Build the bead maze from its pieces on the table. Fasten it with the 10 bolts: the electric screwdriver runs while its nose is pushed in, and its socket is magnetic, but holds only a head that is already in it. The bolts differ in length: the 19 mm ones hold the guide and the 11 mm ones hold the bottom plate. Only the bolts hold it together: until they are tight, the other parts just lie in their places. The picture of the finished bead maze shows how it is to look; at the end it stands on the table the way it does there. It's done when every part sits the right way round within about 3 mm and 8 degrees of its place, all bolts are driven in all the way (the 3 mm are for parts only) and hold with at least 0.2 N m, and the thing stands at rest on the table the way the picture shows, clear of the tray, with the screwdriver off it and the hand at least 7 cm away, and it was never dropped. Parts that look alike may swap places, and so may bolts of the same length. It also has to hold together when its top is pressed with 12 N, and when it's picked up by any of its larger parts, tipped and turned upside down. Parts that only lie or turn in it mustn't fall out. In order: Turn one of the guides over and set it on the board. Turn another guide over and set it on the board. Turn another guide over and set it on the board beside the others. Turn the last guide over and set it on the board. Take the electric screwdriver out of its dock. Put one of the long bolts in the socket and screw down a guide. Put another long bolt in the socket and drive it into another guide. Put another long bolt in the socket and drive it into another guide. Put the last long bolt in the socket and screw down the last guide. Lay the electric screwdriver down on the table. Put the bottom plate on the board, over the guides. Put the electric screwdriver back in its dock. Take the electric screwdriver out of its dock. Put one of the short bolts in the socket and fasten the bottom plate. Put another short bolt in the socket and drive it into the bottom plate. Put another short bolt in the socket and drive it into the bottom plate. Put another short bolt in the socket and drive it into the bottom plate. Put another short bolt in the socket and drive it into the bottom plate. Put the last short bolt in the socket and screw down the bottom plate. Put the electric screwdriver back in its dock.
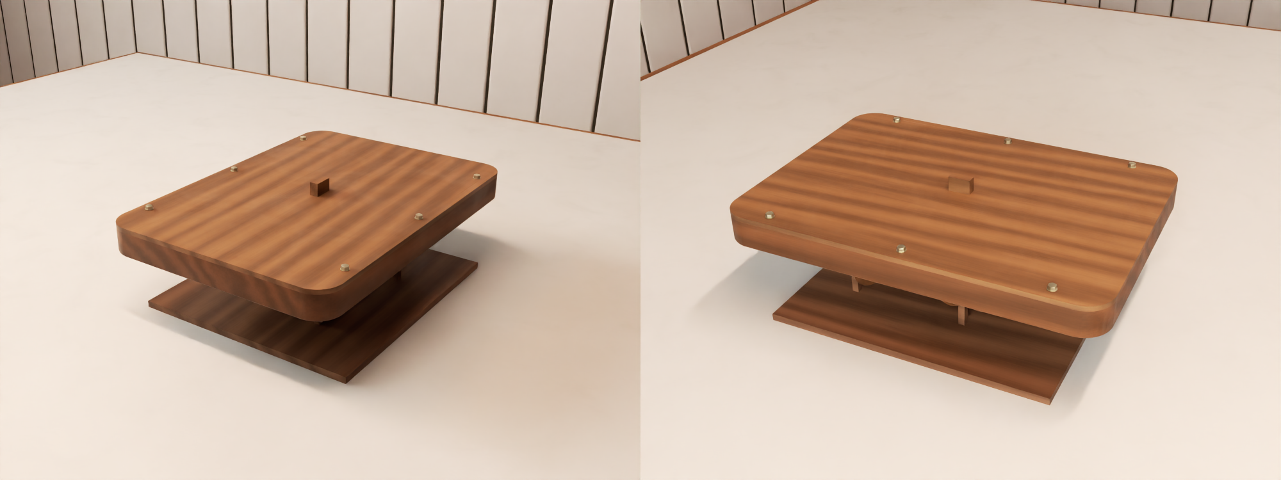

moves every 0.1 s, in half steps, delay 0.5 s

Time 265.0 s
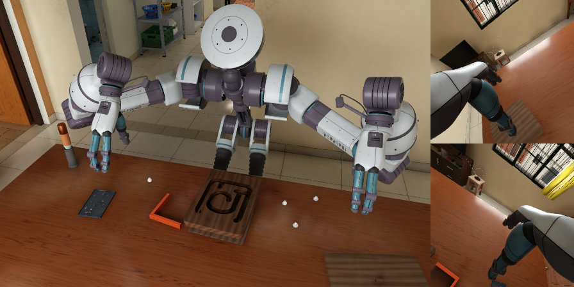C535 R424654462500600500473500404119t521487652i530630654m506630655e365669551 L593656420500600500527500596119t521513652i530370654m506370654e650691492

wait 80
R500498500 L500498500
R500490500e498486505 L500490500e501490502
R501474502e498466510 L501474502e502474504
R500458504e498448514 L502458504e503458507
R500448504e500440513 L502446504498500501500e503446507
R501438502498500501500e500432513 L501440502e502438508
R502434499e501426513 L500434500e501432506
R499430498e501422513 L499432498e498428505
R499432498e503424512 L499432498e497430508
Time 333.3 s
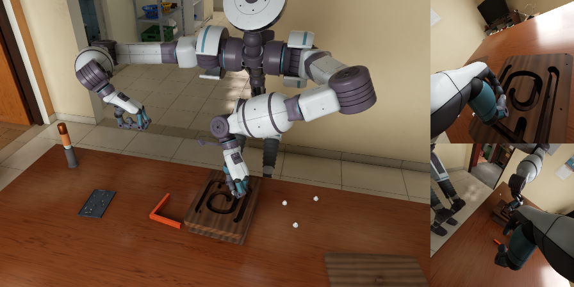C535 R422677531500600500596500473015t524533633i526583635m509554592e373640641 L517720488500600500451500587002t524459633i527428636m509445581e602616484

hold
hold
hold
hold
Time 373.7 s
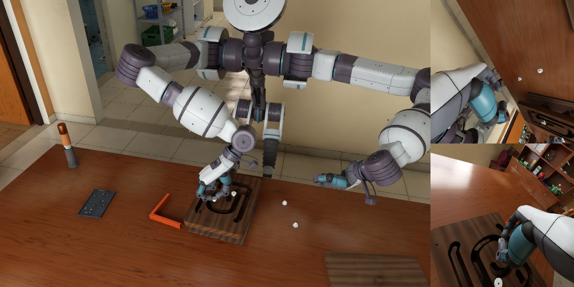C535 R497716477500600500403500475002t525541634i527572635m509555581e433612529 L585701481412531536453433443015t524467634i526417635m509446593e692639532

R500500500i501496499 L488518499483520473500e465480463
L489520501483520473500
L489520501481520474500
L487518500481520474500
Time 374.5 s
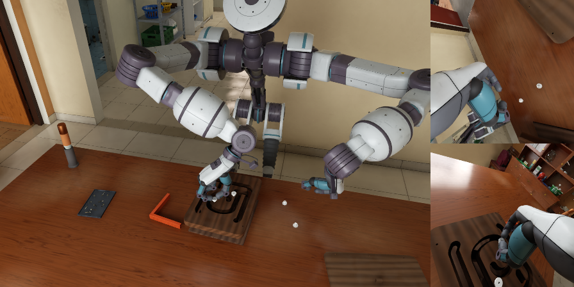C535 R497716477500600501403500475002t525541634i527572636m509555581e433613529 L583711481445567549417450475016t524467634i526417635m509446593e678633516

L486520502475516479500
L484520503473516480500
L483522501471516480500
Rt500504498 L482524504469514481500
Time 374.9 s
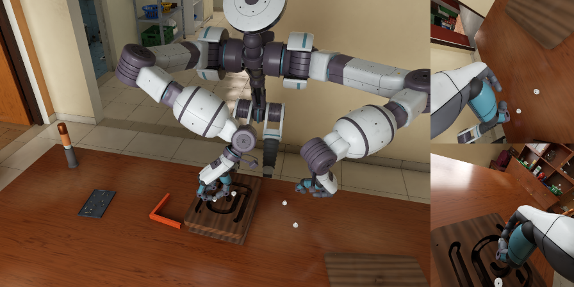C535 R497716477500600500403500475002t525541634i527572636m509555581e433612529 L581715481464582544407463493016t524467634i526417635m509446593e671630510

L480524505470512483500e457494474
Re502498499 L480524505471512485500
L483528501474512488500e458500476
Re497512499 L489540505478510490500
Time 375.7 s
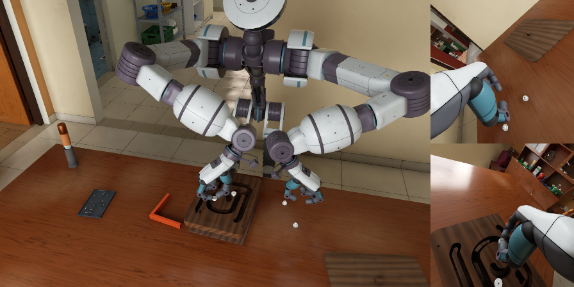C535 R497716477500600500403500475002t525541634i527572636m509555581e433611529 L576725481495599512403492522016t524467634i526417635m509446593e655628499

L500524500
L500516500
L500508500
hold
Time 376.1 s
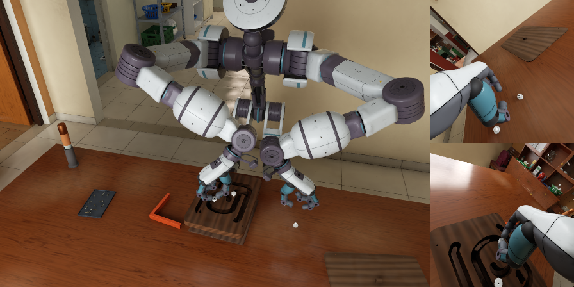C535 R497716477500600500403500475002t525541634i527572636m509555581e433612529 L574732480500600501404500527016t524467634i526417635m509446593e649632495

hold
hold
hold
hold
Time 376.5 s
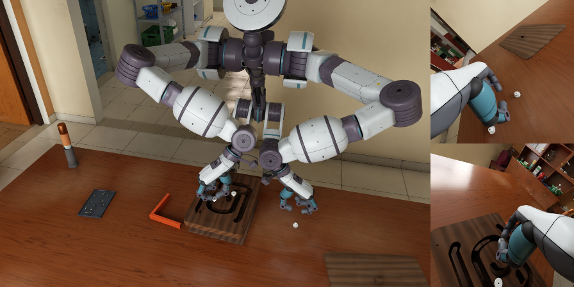C535 R497716477500600500403500475002t525541634i527572636m509555581e433613529 L574737480500600500404500528016t524467634i526417635m509446593e647634494

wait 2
R500502500
R499504503
R499508503499500503500i501495497
R499510503
R499512503
R498510501t500504498i501496498
R498510501
R498508501
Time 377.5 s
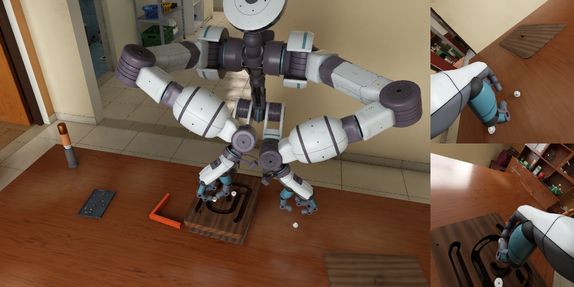C535 R497717477500600500403500475002t525541634i527572636m509555581e433613529 L574737480500600500404500528016t524467634i526417635m509446593e647634494

R499508503
R501506502
R500506500
R500506500
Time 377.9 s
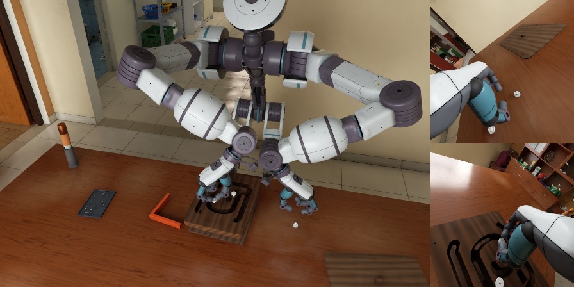C535 R497719478499600500403499475003t524541634i527572636m509555581e433614529 L574737480500600500404500528016t524467634i526417635m509446593e647634494

hold
R500504500
hold
R500500500
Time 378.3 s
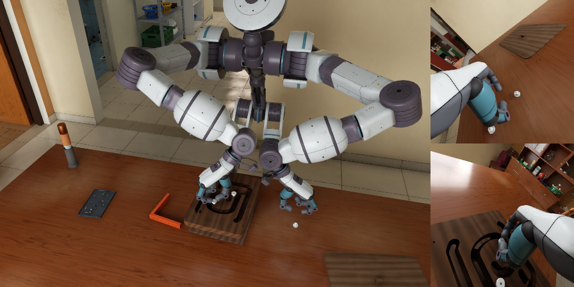C535 R497720478499600500403499475003t524541634i527572636m509555581e433615529 L574737480500600500404500528016t524467634i526417635m509446593e647634494

hold
hold
hold
hold
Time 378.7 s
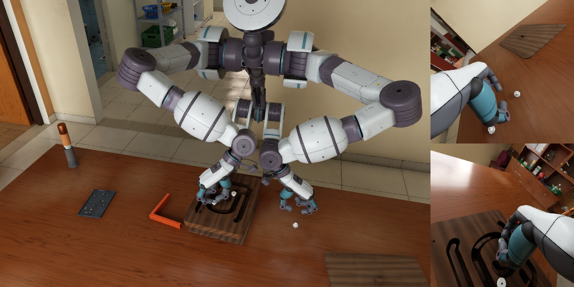C535 R497721478499600500403499475003t524541634i527572636m509555581e433616528 L574737480500600500404500528016t524467634i526417635m509446593e647634494

hold
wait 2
Rt500502499i500499499
Rt500499500i500501500
hold
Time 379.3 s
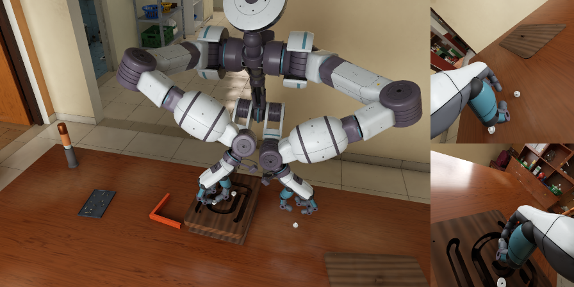C535 R497721478499600500403499475003t524541634i527572636m509555581e433616528 L574737480500600500404500528016t524467634i526417635m509446593e647634494

Rt500498500i500501500
Rt500497500i499504500m500499504
Rt500495500i499507500m500499507
Rt500497500m500499509
Rt500499500m500500507
Rm500500505
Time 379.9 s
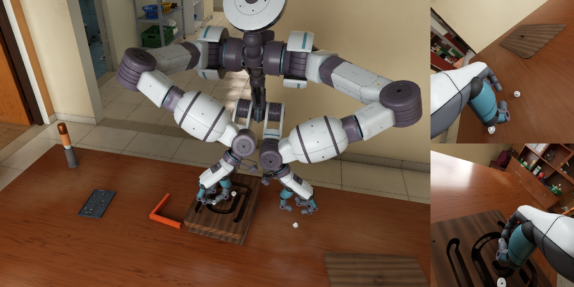C535 R497721478499600500403499475003t524540633i527573636m509555581e433616528 L574737480500600500404500528016t524467634i526417635m509446593e647634494

hold
hold
hold
hold
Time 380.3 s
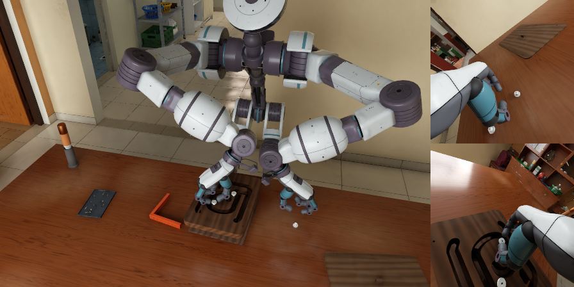C535 R497721478499600500403499475010t524536633i526579636m509554587e433616528 L574737480500600500404500528016t524467634i526417635m509446593e647634494

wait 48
R500496500 L499500498
R500486500 L498504492
R500472500 L499508483
R500458500 L498512472
R502452499 L495516467
R502458499 L495520467
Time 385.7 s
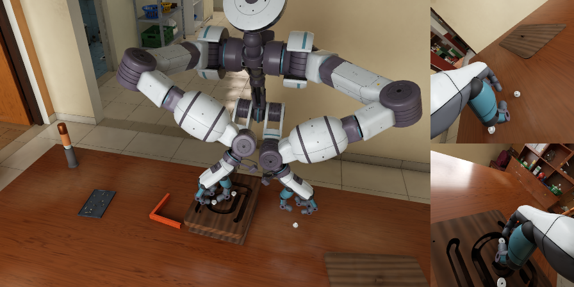C535 R497721478499600500403499475010t524537633i526580636m509554592e433616528 L574737480500600500404500528016t524467634i526417635m509446593e647634494

R500472500 L498520472
L499520483
R499496498 L498520492
L499518498
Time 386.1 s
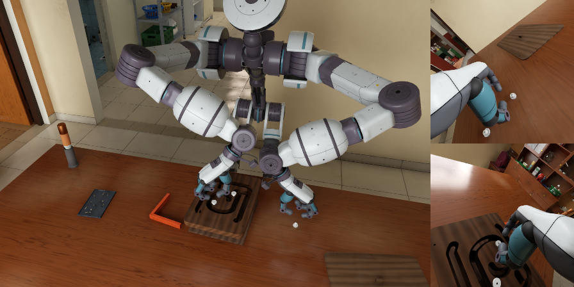C535 R497715478499600500403499475010t524537633i526580636m509554592e432613530 L573739476500600501404500528016t524467634i526417635m509446593e646635494

R500500500 L500514500
L500510500
L500506500
hold
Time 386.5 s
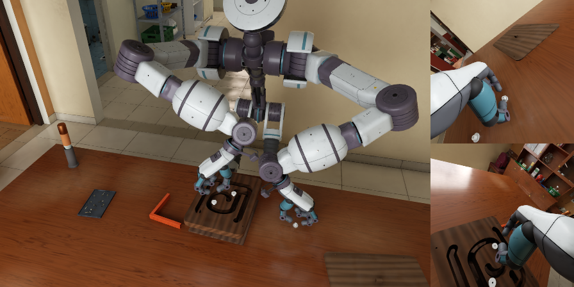C535 R497710478499600500403499475010t524537633i526580636m509554592e432609531 L573743472501600501404500528016t524467634i526417635m509446593e644636493

hold
hold
Li500499501
hold
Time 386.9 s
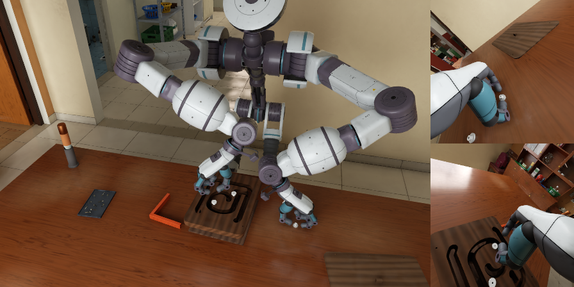C535 R497710478499600500403499475010t524537633i526580636m509554592e432609531 L573746471500600500404500528015t524467634i526417635m509446593e643638493

hold
L500502500i499499501
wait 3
Lt500498500i500501501
Lt500495500i500504501
L500500500
Li501505500
Lt500498500
Li500502500
Lt500502499i500501499
Lt500500499i500503499m500500497
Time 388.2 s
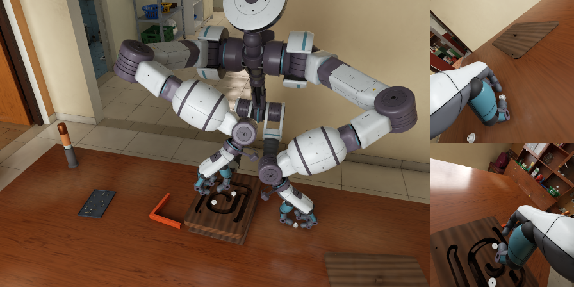C535 R497710478499600500403499475010t524537633i526580636m509554592e432609531 L573746471501600500404501528012t524464634i526419635m509446593e643638493

L500502500m500501496
Lt500498499i500503499
Lt500498500i500503500m500500496
Lt500498500m500500496
Lt500498500i500502500m500500496
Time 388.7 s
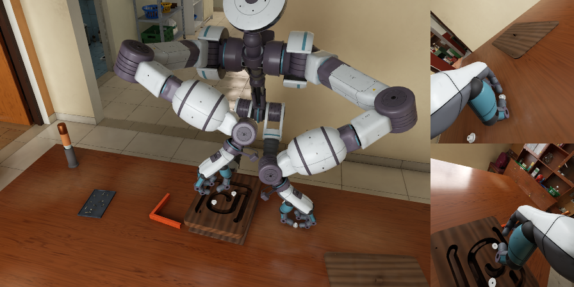C535 R497710478499600500403499475010t524537633i526580636m509554592e432609531 L573746471500600500404500528008t524463633i526423635m509446593e644638493

Lt500497500i500502500m500500496
Li500502500m500500496
Lt500497499m500499497
Li500503499m500499498
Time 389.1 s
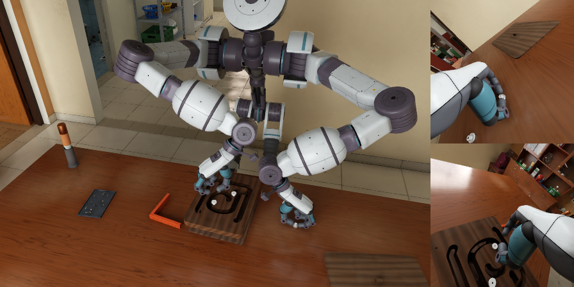C535 R497710478499600500403499475010t524537633i526580636m509554592e432609531 L573746471500600500404500528004t524461632i527426634m509446588e643638493

L500502500t500497499
hold
hold
hold
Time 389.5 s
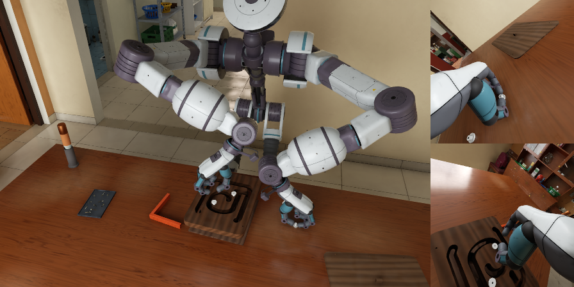C535 R497710478499600500403499475010t524537633i526580636m509554592e432609531 L573746471500600500404500528002t524459633i527428635m509446582e643638493

hold
hold
hold
hold
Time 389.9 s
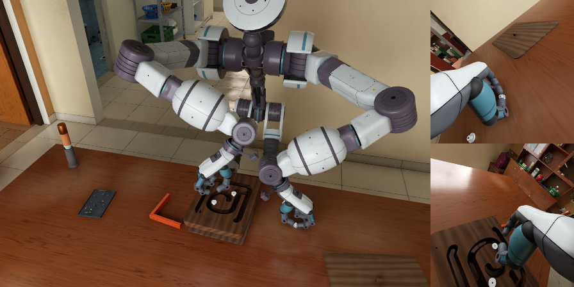C535 R497710478499600500403499475010t524537633i526580636m509554592e432609531 L573746471500600500404500528003t524459633i527428635m509445581e643638493

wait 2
Le558648544
hold
Li501504499
Lt501496499
hold
L498498501e498486496
L500490500e497476493
L500480500e498468492
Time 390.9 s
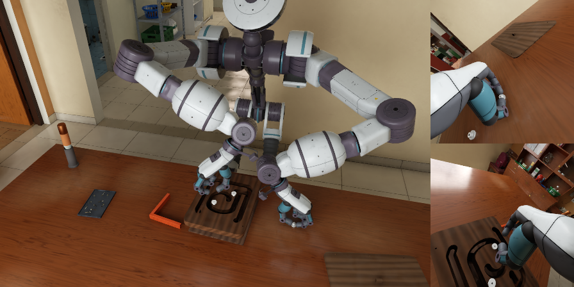C535 R497710478499600500403499475010t524537633i526580636m509554592e432609531 L572746472500600501404500529002t524459633i527428635m509445581e648650495

L503470501e499462494
L503460501503498501500e500450496
L503458501506496504500e501442497
L503460501511494504500e504442498
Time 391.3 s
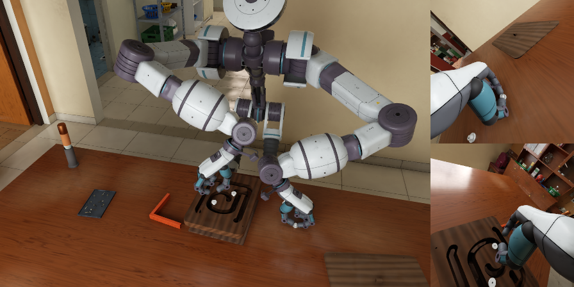C535 R497710478499600500403499475010t524537633i526580636m509554592e432609531 L573745471500600500404500528002t524459634i527428635m509445581e651656498

L504466500513494505500e508454503
L506470499514492507500
L508474498515492508500
L507478501516492510500
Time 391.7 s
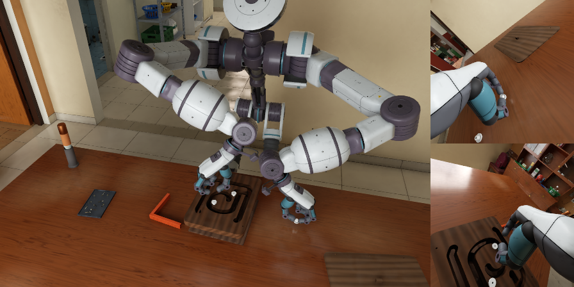C535 R497710478499600500403499475010t524537633i526580636m509554592e432609531 L573739472500600501404499527002t524459634i527428635m509445581e650648496

L506480499516492510500
L506484499516490510500
L506486499516490510500
L507486501516490510500
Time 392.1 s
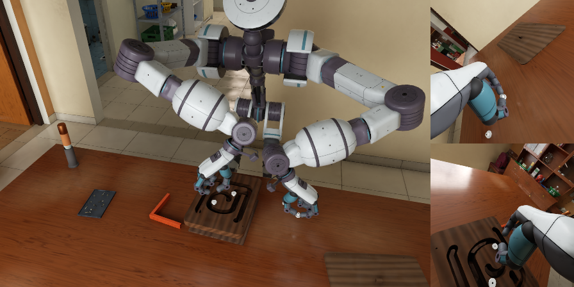C535 R497710478499600500403499475010t524537633i526580636m509554592e432608531 L574732472495599509403493522002t524459634i527428635m509445581e652639497

L507486501516492510500
L507486501516492510500
L507488501516490510500
L507488501514490511500
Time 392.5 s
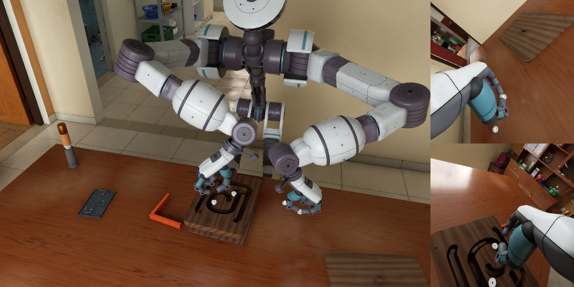C535 R497710478499600500403499475010t524537633i526580636m509554592e432609531 L575728472487597519402484515002t524459634i527428635m509445581e656638500

L506488499514490511500
L507488501514492511500
L507488501514492511500
L507488501512490512500
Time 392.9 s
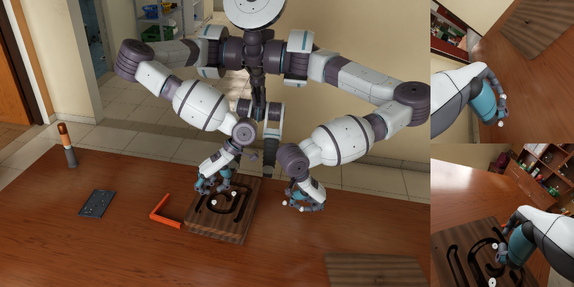C535 R497710478499600500403499475010t524537633i526580636m509554592e432609531 L576725473479593529403476506002t524459634i527428635m509445581e660638502

L507488501513490514500
L507488501513490514500
L507486501512490512500
L505488502512492512500
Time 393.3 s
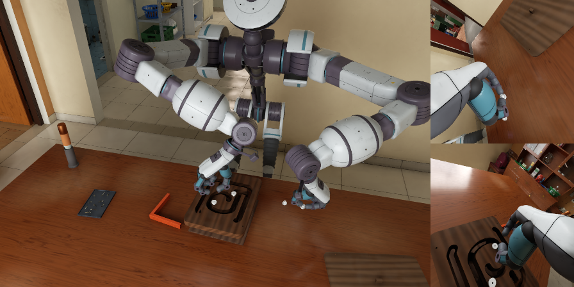C535 R497710478499600500403499475010t524537633i526580636m509554592e432609531 L577723474469588536405468497002t524459634i527428635m509445581e664638504

L505488502512492512500
L505488502512490512500
L505488502510490513500
L506488504510490513500
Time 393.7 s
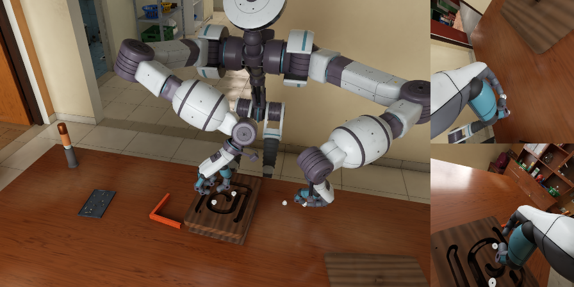C535 R497710478499600500403499475010t524537633i526580636m509554592e432609531 L578720474459581541409461487002t524459634i527428635m509445581e667639507

R502500499t500496500i499504500 L506488504510490513500
R506498499500498496500 L505488502511490515500e518498514
R513498499499496489500 L505490502509490515500
R519496498500494485500 L506488504509490514500
